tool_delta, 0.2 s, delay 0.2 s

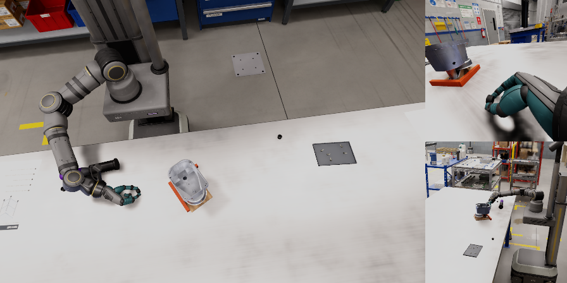R -323 860 234, 71 58 39, 49 0 -87, 6, tips 13 25 104, 13 51 105, 5 37 60. Base. Camera 870, -4 89 46, 100 4 0

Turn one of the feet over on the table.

R499500501500499500501t500499500i500501500m500500500
